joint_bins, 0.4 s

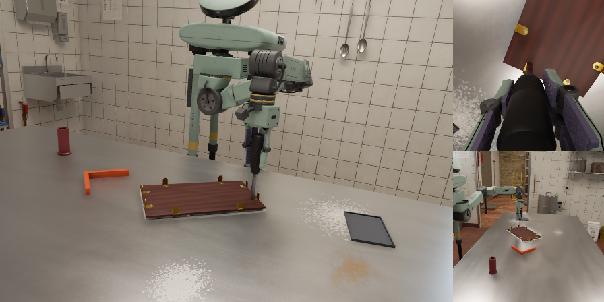R joints -84 111 84 92 70 93 18, 662 301 133, 2 2 -100, -47 -88 -3, 34. Torso joints 546. Base. Camera 1494 492 403, -91 -30 -29, -34 94 8

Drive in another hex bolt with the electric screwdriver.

123 129 124 131 128 126 128 1 128 128 128 128
